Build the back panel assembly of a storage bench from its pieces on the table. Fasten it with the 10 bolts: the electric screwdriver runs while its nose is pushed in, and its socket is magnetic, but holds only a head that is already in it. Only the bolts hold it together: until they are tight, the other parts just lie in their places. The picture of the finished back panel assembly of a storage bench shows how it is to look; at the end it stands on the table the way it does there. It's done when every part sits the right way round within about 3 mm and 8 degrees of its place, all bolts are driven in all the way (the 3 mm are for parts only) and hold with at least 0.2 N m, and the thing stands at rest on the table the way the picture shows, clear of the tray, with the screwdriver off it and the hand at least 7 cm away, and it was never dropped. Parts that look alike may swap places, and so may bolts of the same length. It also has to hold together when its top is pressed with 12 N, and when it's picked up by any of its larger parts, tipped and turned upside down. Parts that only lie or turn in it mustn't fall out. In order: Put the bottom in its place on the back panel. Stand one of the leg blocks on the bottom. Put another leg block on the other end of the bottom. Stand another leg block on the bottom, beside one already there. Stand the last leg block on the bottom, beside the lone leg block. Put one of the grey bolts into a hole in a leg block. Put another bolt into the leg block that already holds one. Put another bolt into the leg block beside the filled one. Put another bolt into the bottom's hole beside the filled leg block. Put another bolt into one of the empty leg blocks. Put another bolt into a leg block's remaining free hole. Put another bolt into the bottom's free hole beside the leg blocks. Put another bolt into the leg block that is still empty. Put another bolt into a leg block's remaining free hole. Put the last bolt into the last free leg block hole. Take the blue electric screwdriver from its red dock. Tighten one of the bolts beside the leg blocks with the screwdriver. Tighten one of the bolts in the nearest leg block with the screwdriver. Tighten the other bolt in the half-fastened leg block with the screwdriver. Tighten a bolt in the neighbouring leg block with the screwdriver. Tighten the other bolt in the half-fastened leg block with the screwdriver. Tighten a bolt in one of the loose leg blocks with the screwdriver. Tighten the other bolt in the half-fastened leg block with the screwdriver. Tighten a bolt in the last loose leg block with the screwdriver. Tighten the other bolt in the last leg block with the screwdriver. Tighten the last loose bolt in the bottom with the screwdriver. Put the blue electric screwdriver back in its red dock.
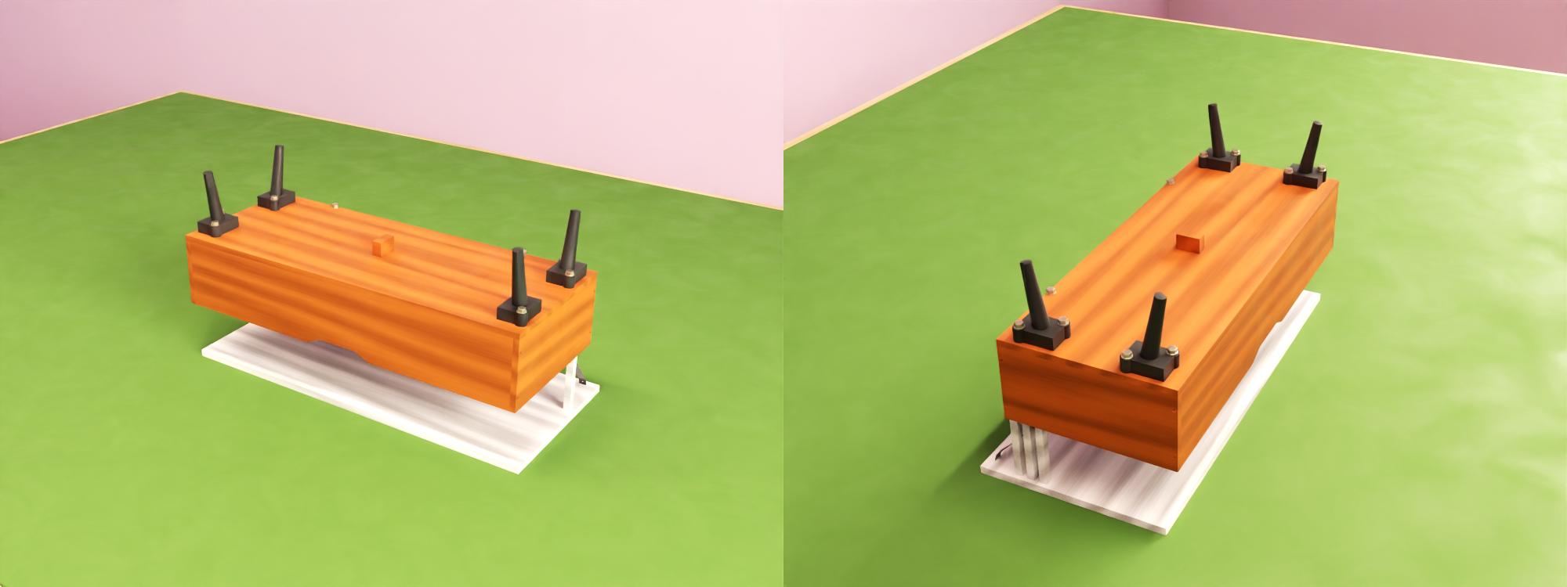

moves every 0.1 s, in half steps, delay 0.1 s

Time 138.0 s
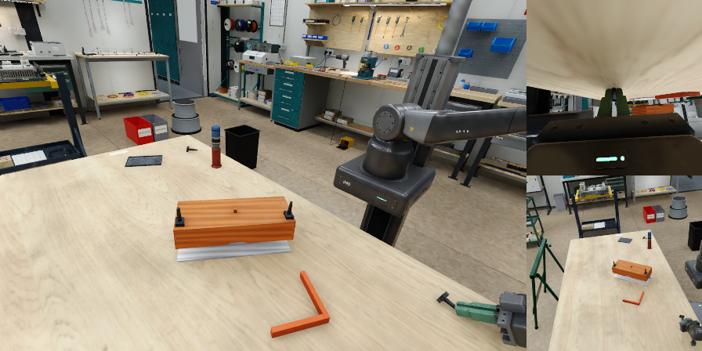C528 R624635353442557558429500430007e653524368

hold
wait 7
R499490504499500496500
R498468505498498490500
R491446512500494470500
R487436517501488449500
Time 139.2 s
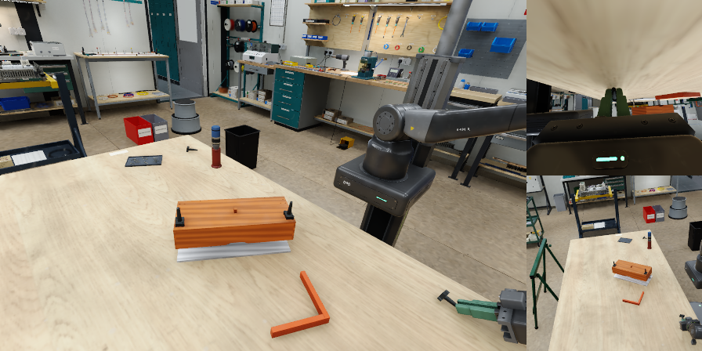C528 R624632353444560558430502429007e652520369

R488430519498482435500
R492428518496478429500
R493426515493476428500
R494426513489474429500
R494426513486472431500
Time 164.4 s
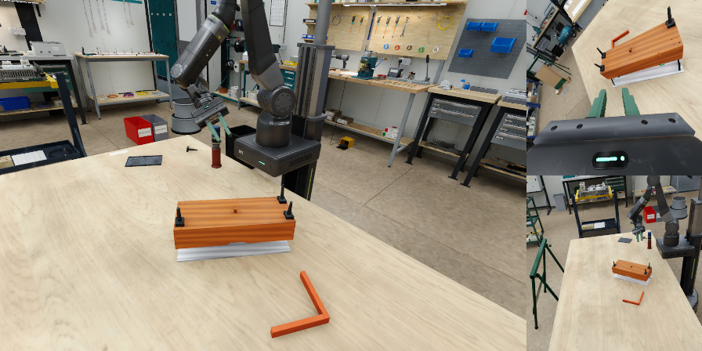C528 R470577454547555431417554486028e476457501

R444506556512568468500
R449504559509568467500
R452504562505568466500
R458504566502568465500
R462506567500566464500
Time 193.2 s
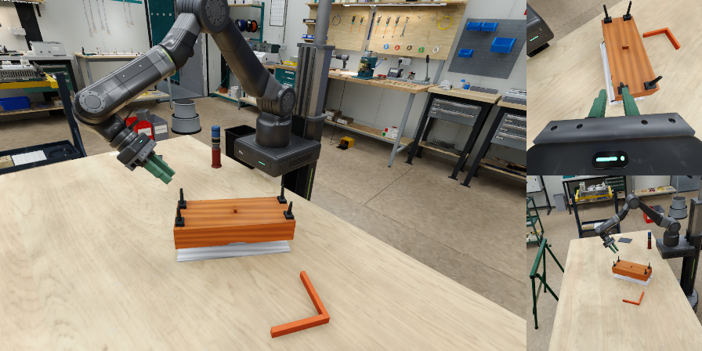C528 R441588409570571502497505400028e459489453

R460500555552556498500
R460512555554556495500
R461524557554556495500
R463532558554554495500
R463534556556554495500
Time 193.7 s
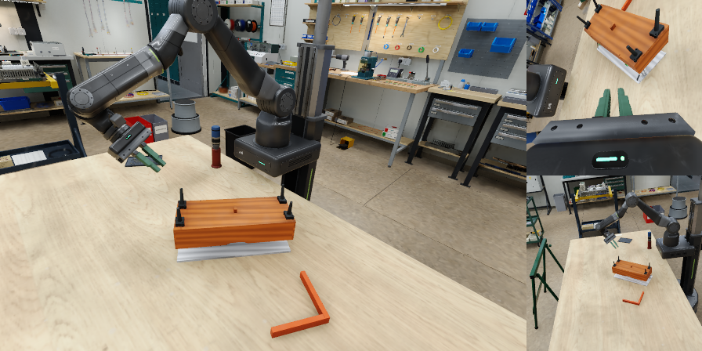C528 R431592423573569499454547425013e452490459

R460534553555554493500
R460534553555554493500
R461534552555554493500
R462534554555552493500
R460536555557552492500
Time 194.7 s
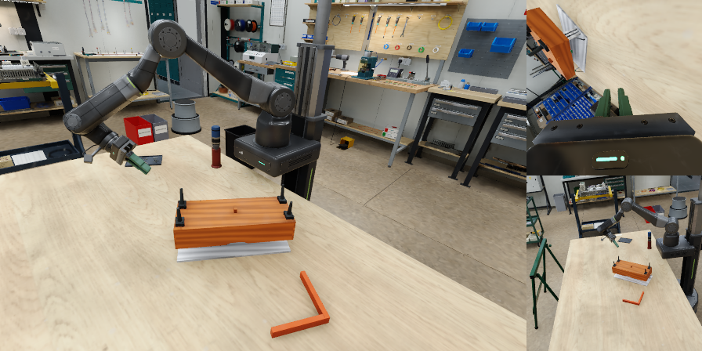C528 R406613454578562490457564564013e427511475

R458538555556552490500
R456536556556554490500
R457532558554554491500
R458530555552550492500
R463530550550548492500
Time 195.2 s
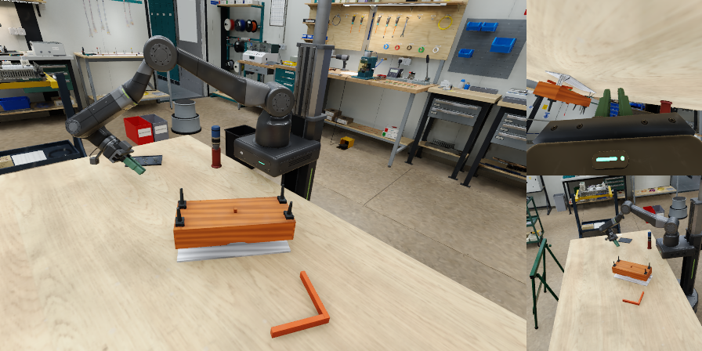C528 R395622468577562483499527596013e419520483

R471522538538538495500
R480512526526526495500
R490506514514514497500
R498502505
hold
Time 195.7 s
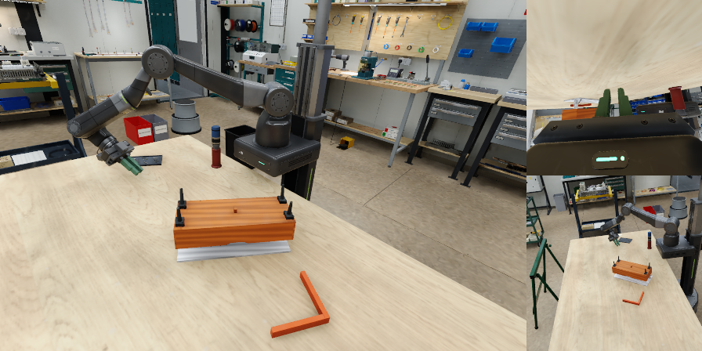C528 R389626476575563480525500597013e414527490

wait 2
R502492499
R502476499
R502460499e499462498
R504456501e497454499
R502462499e495460498
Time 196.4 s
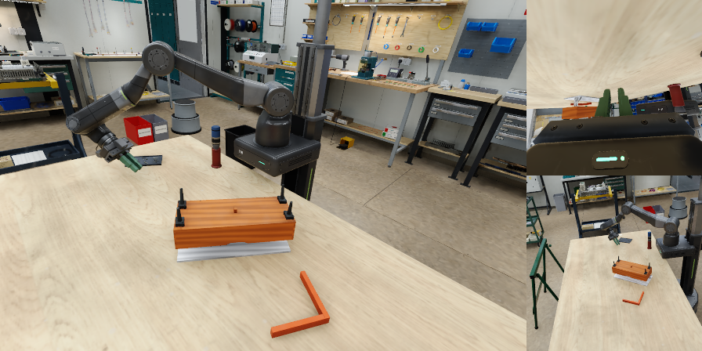C528 R389620476575563480525501597013e415520490

R502478499
hold
hold
hold
hold
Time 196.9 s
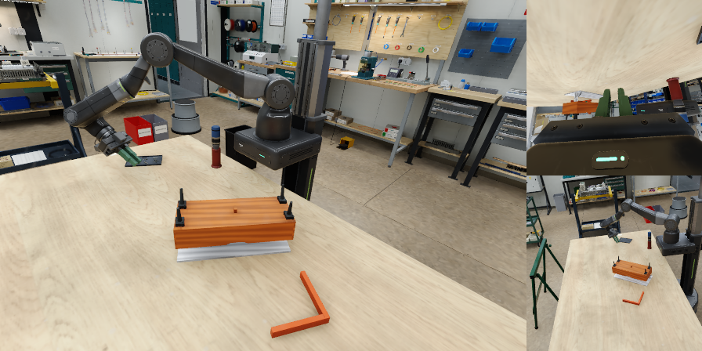C528 R389617476575563480525501597013e415518490

hold
B500498500
B500490500
B499477500
B498463500
B498452500
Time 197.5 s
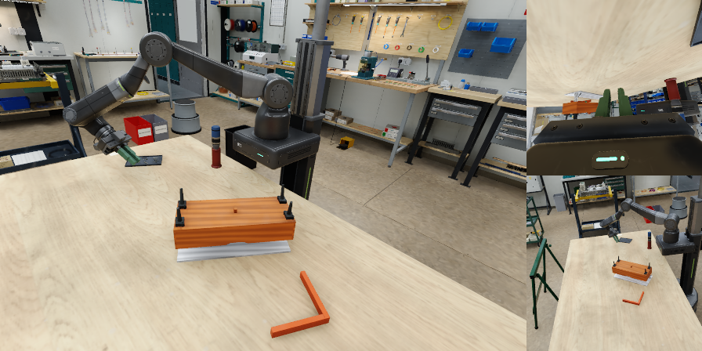C528 R384616481575563480525500597013e409518497

B498445500
B497441500
B497441500
B498446500
B498455500
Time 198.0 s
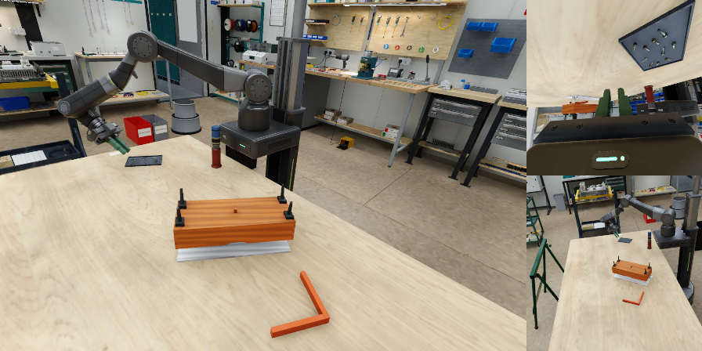C528 R364617504575563480525501597013e388518520

B498466500
B499479500
R504498499
hold
hold
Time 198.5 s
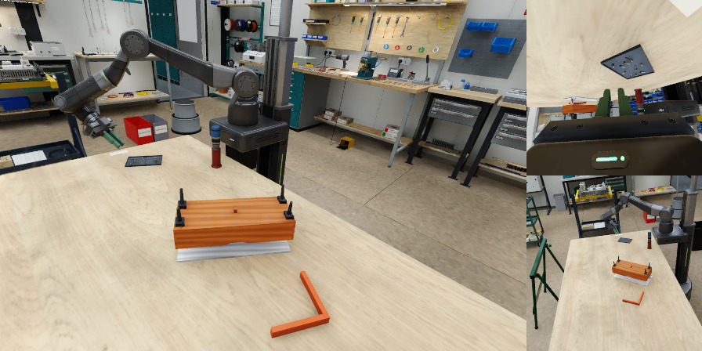C528 R355617514575563480525501597013e382517528

hold
hold
hold
hold
hold
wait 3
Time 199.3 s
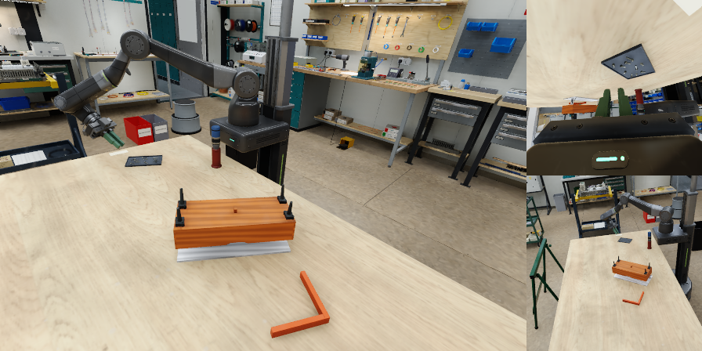C528 R355617514575563480525501597013e382518528

R503506501
R501524504
R501542504
R501550502
R503544501501500502500
R503528501
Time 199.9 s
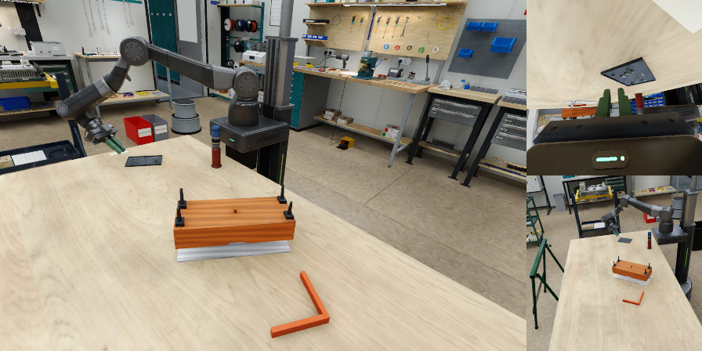C528 R355626514575563480525501597013e380526527

R503512501
hold
R502500499
hold
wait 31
R508498499
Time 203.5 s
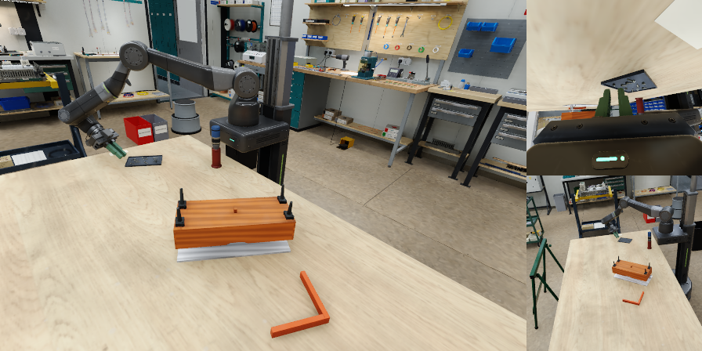C528 R355629514575563480525500597013e379527527

R523500494500496500500
R537504491500492500500
R543510489500492500500
R539514490500492500500
R524514496
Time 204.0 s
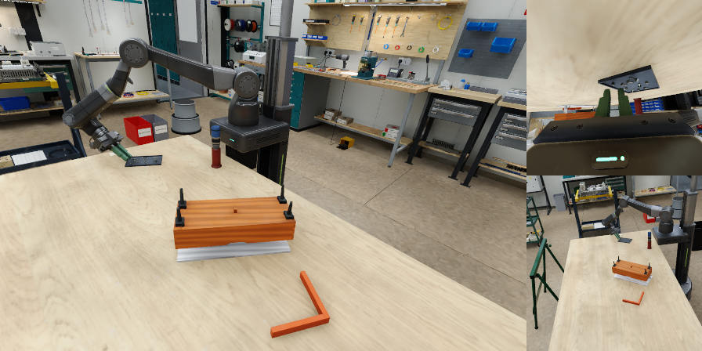C528 R363631512576563485519500598013e381524523

R510512498
R503510501
R502506499
R502504499
R502502499
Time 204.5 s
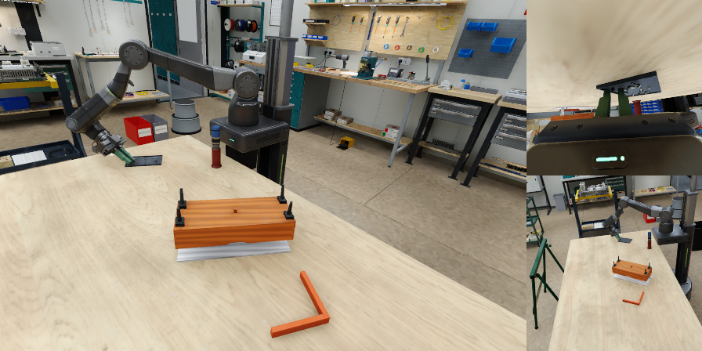C528 R364634512576563485519500598013e381526523

R502502499
R502502499501500502487
R503502501
hold
hold
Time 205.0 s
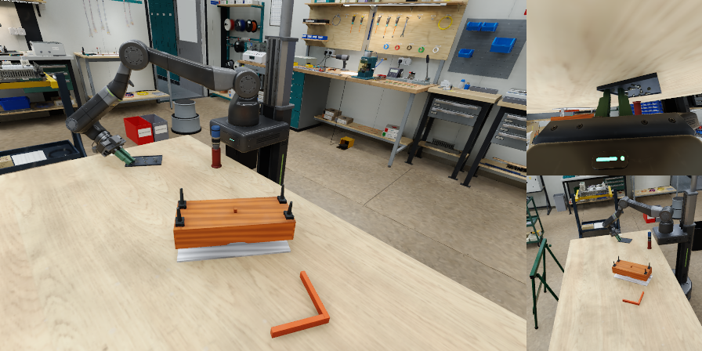C528 R364635512576563485519500598013e381526523

hold
hold
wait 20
R505488496
R512462491499500504500
R531446480502500510500
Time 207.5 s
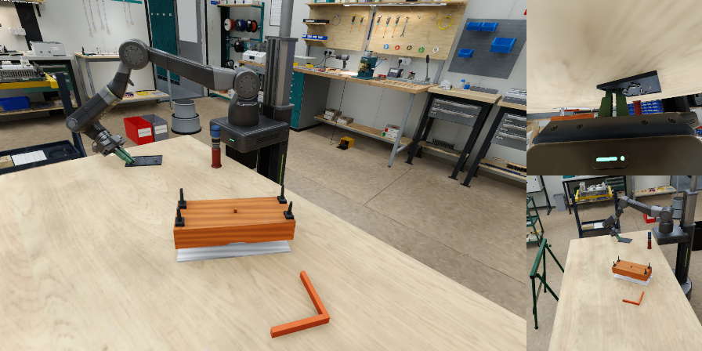C528 R365631511575564485519500598006e382522523

R558448466504500516500
R577462453503498520500
R585474448504498522500
R587480447505500519500
R588478449505500519500
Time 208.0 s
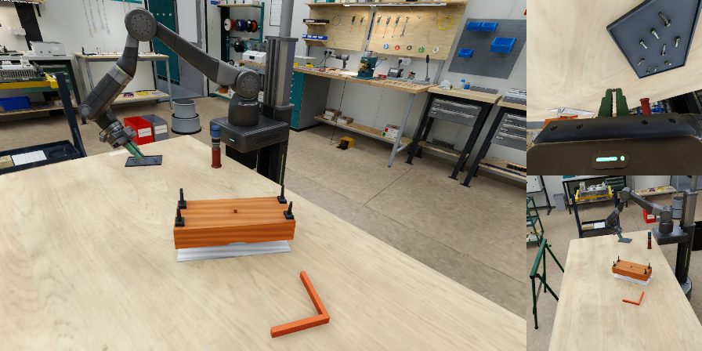C528 R383622500564576488518500598006e393501515

R588476449504498522500
R587476447504498522500
R587476445503500520500
R587476445503500520500
R587478447505498519500
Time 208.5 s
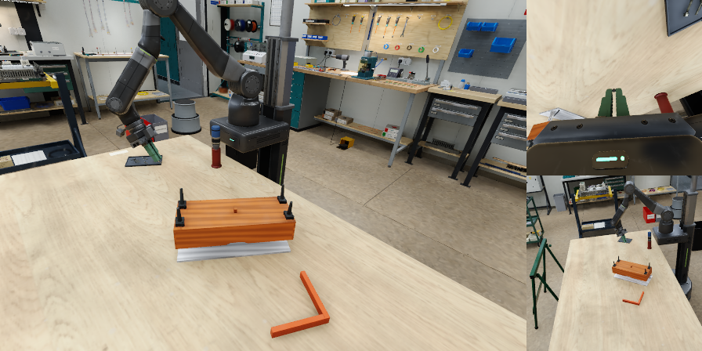C528 R406617486548587491518500598006e414482503

R587480447505498519500
R587480447503500520500
R585478448503500520500
R585476448503498520500
R587478447503498520500
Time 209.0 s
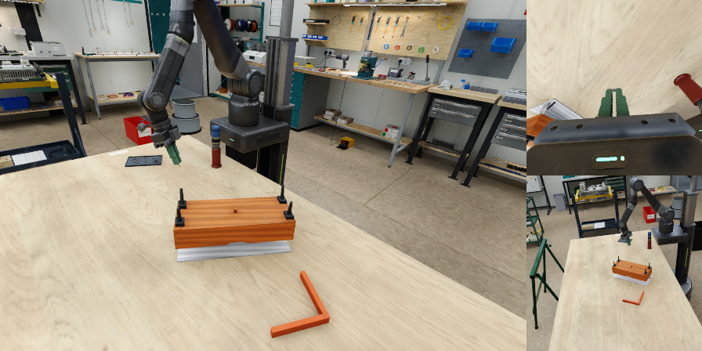C528 R430611471530595496517499599006e440470493

R590478448503500520500
R592476448505500519500
R590474448505498519500
R588476449503498520500
R585478452503500520500
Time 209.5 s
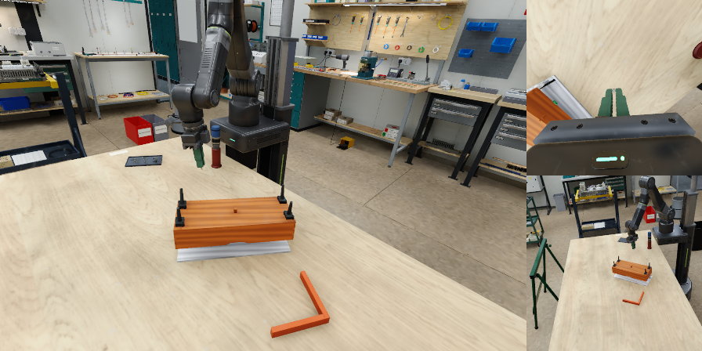C528 R457604455509600501515498599006e473462489

R582478451503500520500
R583478449505500519500
R583480447505500519500
R583480449503498520500
R586476450503498520500
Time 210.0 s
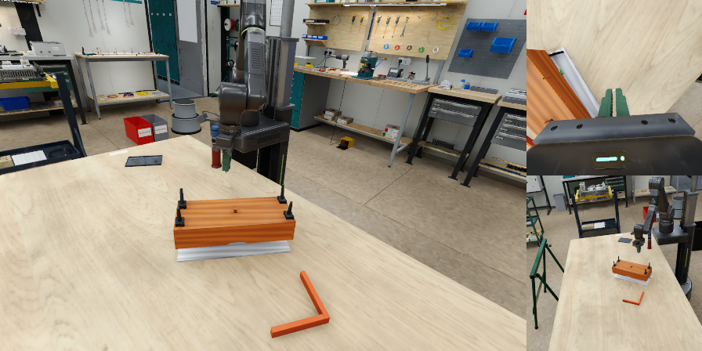C528 R480599440489599505515496599006e494464488

R586474450505500519500
R583474449505500519500
R583474447506498521500
R583474449506498521500
R585474448505500519500
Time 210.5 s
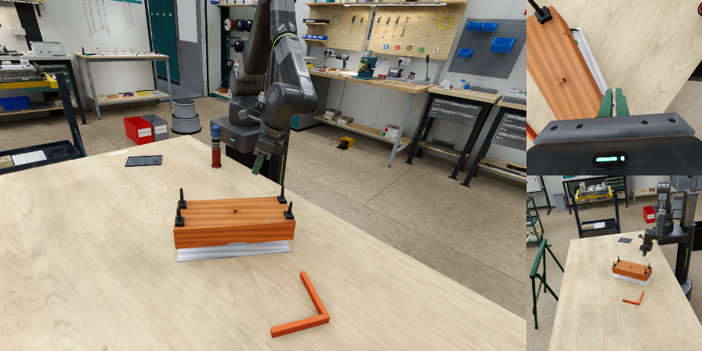C528 R504591426470595510515494599006e511471484

R585472448503498520500
R582478449503498520500
R580490452505498519500
R561514463504500518500
R529542481503500514500
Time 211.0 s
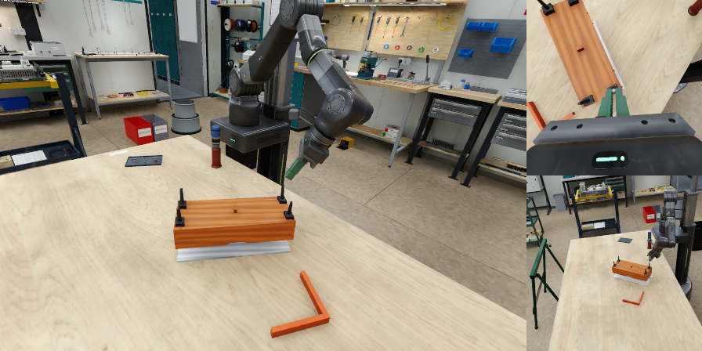C528 R526588412453587514515493599006e528487477

R501554497
R487548505
R485534505500500500500
R492520503
R498508501
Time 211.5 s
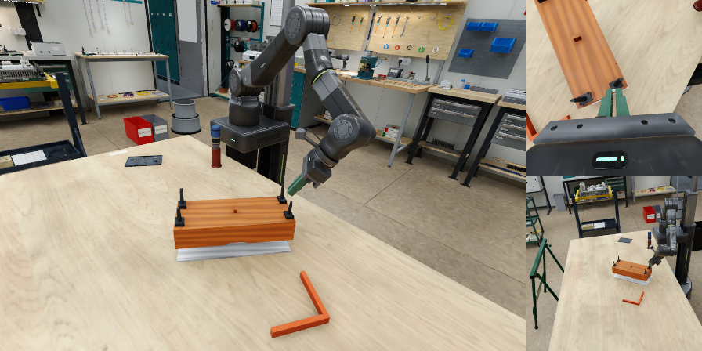C528 R525599412450585515516492598006e530494474

R499502503
R499504503
R499504503
R498504501
hold
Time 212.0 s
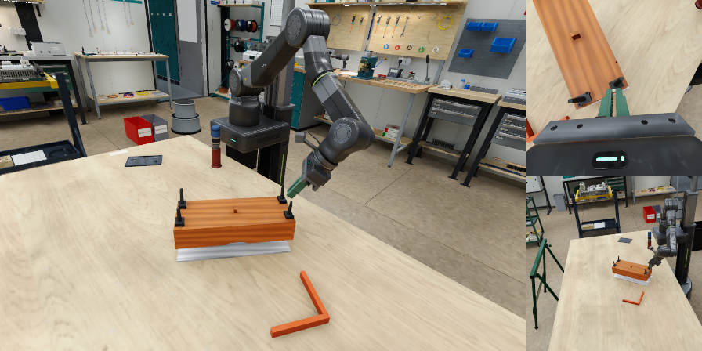C528 R525601412450585515516492598006e530495473

hold
R499498503
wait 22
R498500501
R494502500
R492504501
R494504502
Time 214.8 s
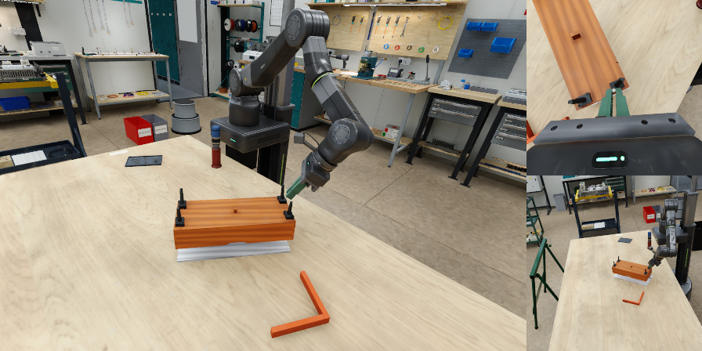C528 R524602412450585515516492598006e530496473

R499504503
R499504503
R498504501
R498504501
R498504501
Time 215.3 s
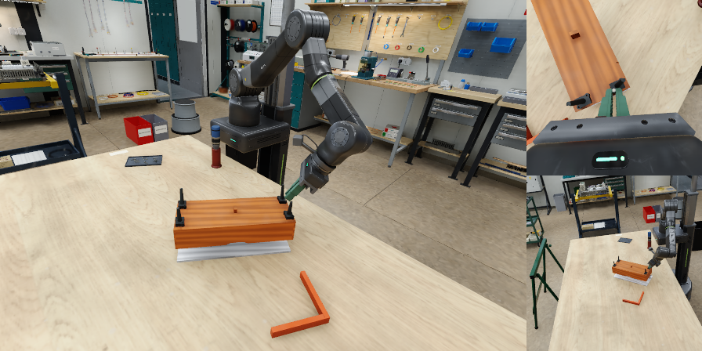C528 R524603412450585515516492598006e530496472

hold
hold
hold
hold
hold
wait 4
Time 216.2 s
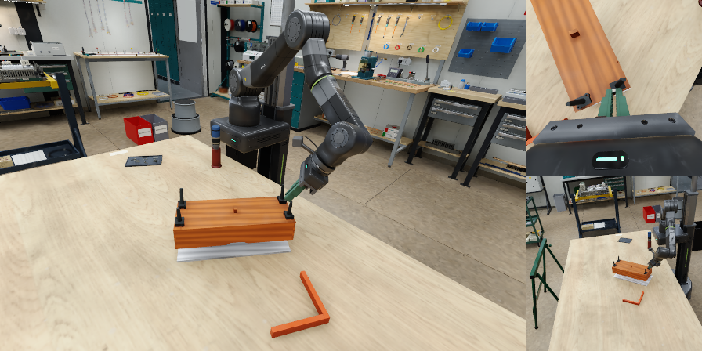C528 R524603412450585515516492598006e530497472

hold
hold
hold
hold
hold
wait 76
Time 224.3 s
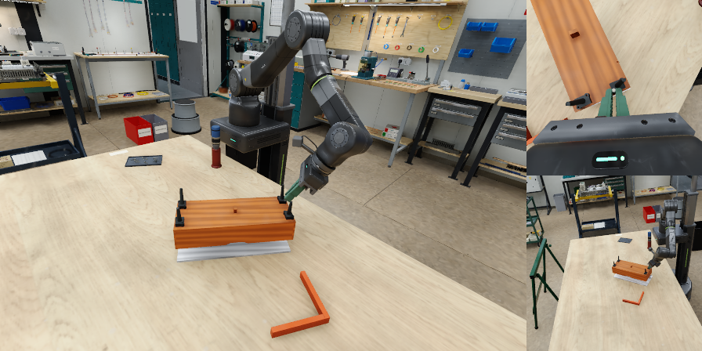C528 R524603412450585515516492598006e530497472

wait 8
R499500503
R499502503
hold
R500500500500500500514
R500500500500500500504
hold
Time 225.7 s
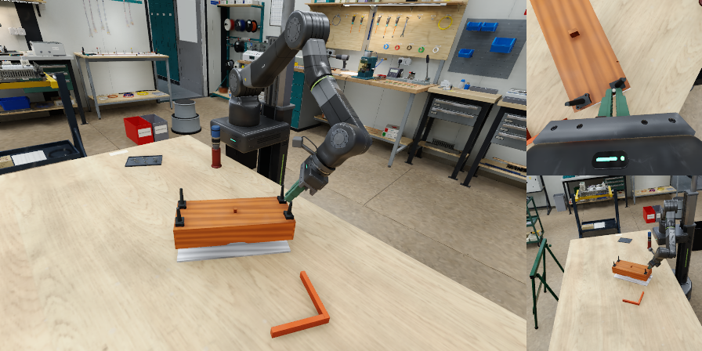C528 R524604412450585515516492598006e530497472

R503482501
R508458499499500498500
R507434502496500495500
R496418506492502490503
R477418519488504483500
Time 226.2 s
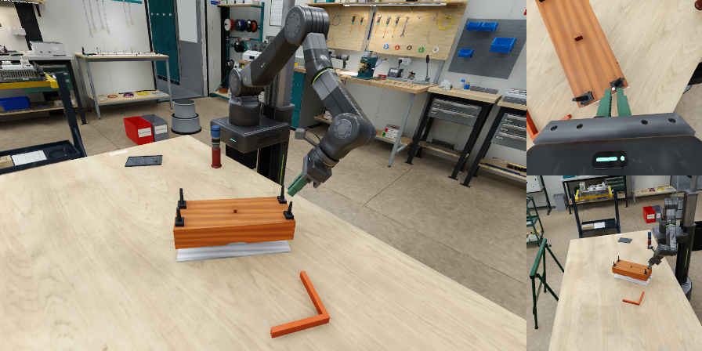C528 R525596412451586514516493599010e529492474

R457434533486506479500
R438466546488506479500
R425500552489504481500
R422520556489504481500
R422524556489506483500
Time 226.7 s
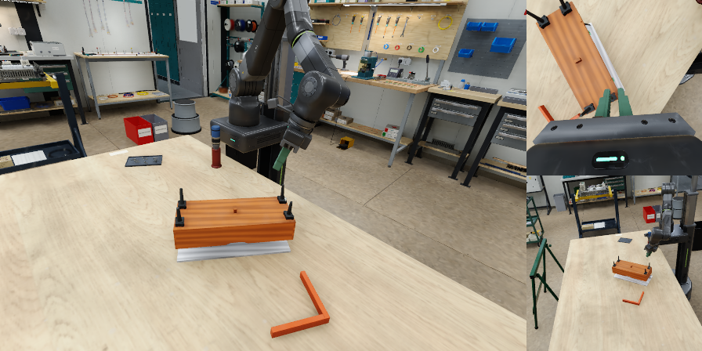C528 R512584421468595505519501598013e515470487

R421522558489506483500
R421520558489504483500
R421520558489504483500
R422522560489506481500
R420522561489506481500
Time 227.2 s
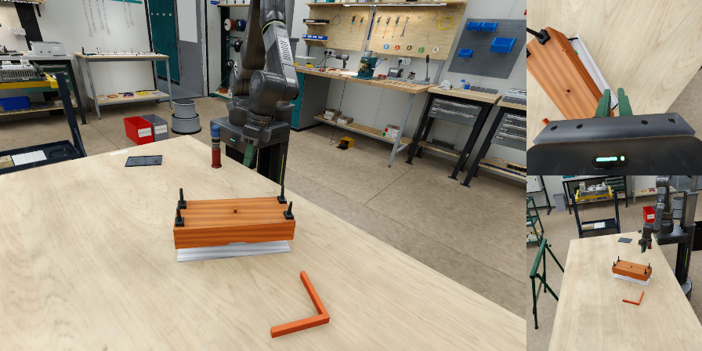C528 R491590436484599496525508597013e500460495

R420522561489504483500
R421524558491504482500
R422522556491506482500
R422522556491506482500
R423522558491504482500
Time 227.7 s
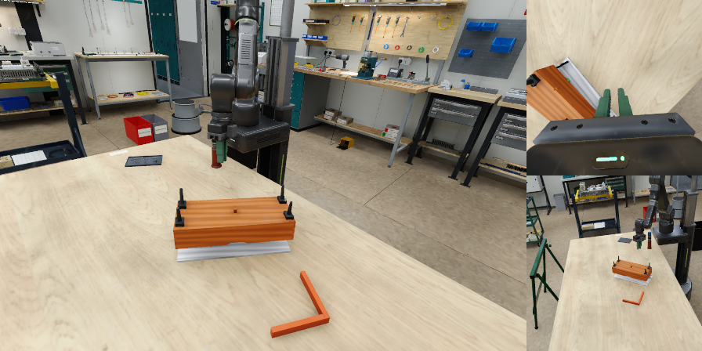C528 R469597452502599487531512594013e483456498

R421522558491504482500
R421522558491504482500
R421522558493504481500
R420522556493504479500
R422522556491504480500
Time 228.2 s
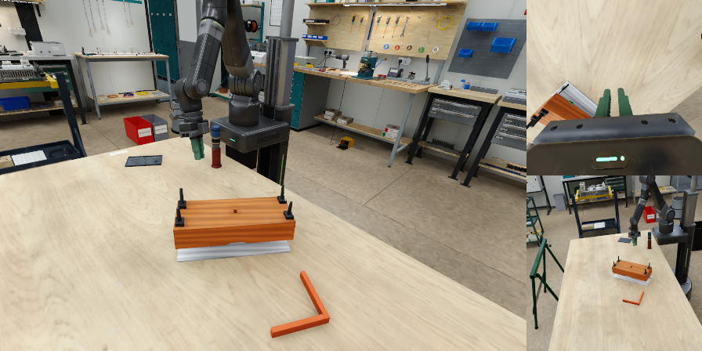C528 R447603467518596478538514591013e459458499

R422520556491504482500
R420520556493502481500
R420524556493502481500
R421524558493504481500
R423522558493504481500
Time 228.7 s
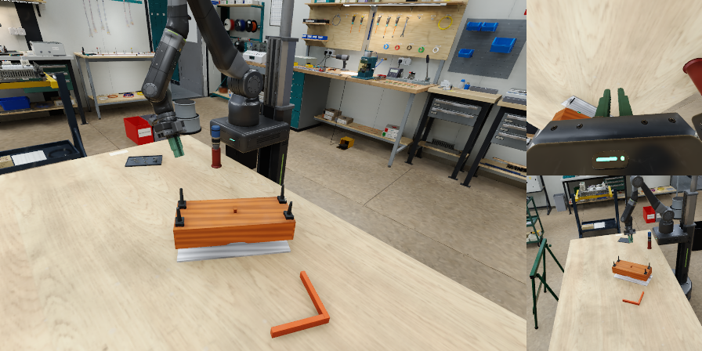C528 R423610484536588469544513589013e424469509

R422520556494504479500
R422520556494504479500
R422520556493504481500
R422520556493504481500
R422520556495504481500
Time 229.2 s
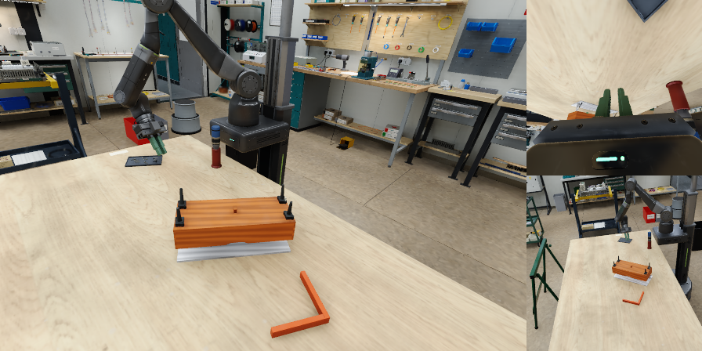C528 R401616499551577462550510586013e401484522

R424520555495504481500
R424520555495502481500
R424522555493502481500
R429526551493504481500
R436530547495504481500
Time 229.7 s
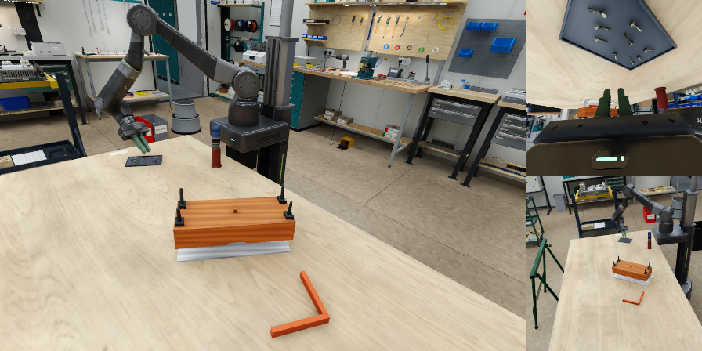C528 R381621513563565457553505585013e388500533

R453532534496502484500
R471530521498500488500
R488518509498500494500
R499506503
hold
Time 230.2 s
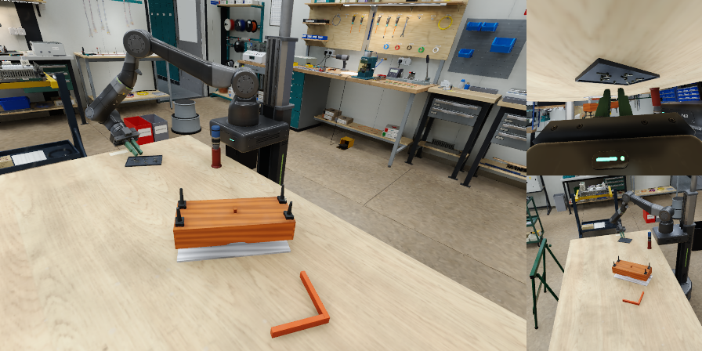C528 R369629521570554454555500584013e379518541

hold
hold
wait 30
R509500497500498500500
R523502487500494500500
R534504481500492500500
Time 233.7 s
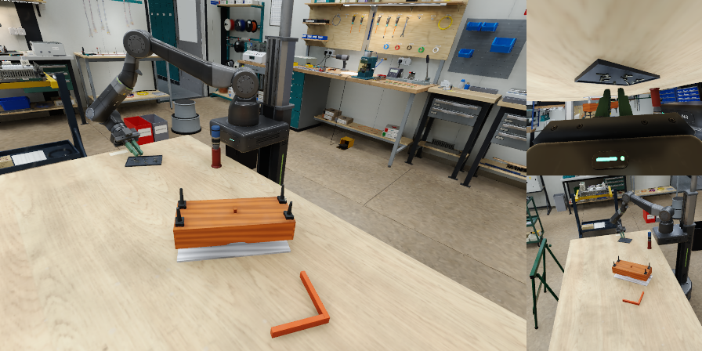C528 R370629521570554454554501584013e379518540

R539508478500490500500
R534510481500492500500
R521514488500494500500
R509512497
R504508499
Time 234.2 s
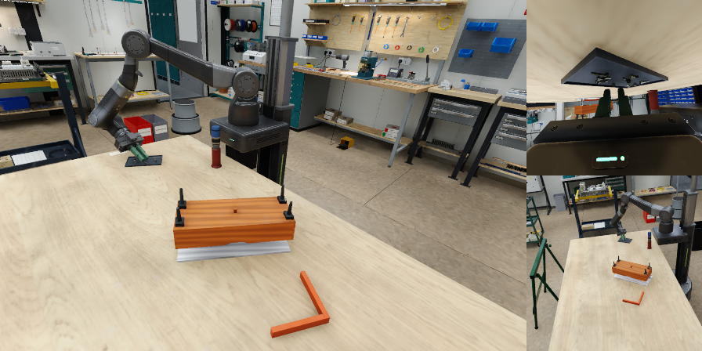C528 R378633516574554460548500588013e380519534

R502506499
R502504499
R503504501
R503504501
R502502499501500502487
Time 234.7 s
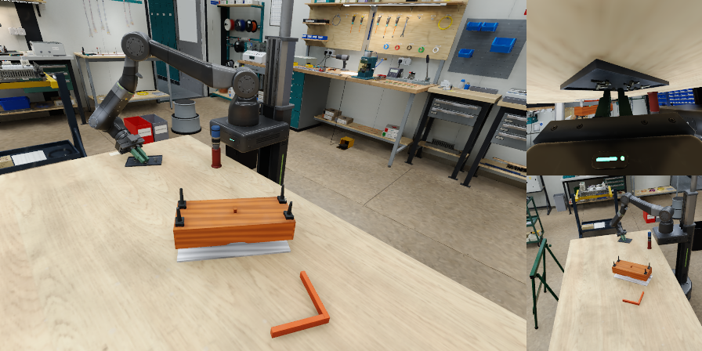C528 R378634516574554459548500588013e380520534

R504500499
hold
hold
hold
hold
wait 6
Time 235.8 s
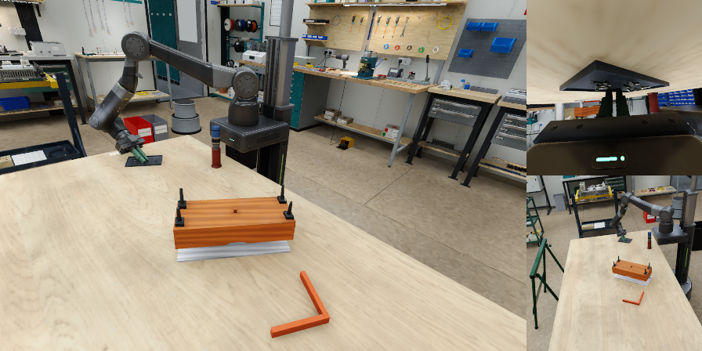C528 R378634516573555460548500588006e380520534

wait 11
R509488495498498501500
R520470484497494503500
R544462469492484507500
R569468456488474509500
R583472449485468512500
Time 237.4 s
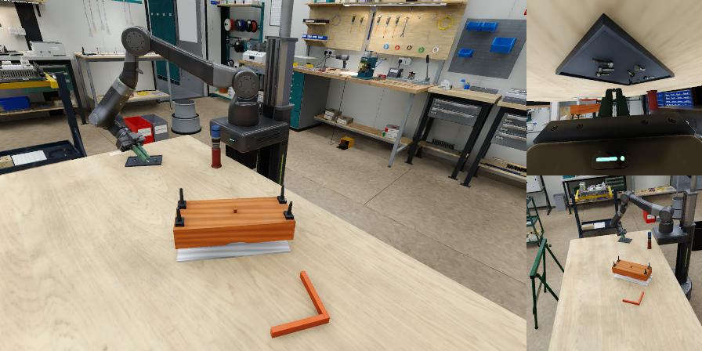C528 R385629511575556463540506591006e384511527

R585474448483464512500
R587474447481462513500
R588474445480460516500
R590472442480458516500
R588472443480456516500
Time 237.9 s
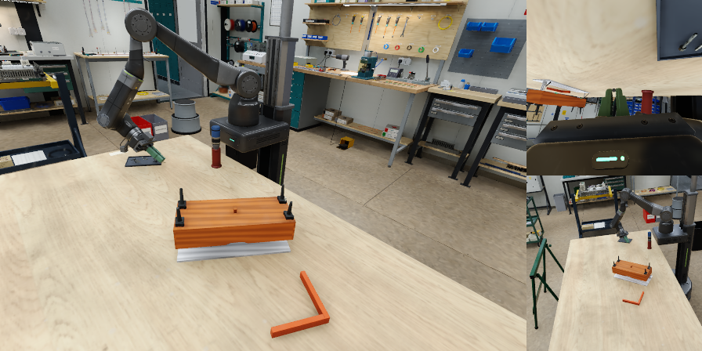C528 R406623498577560479508523597006e395500511

R586474443478454516500
R586476443476454515500
R586476443474452516500
R583474442472450517500
R581474443470448517500
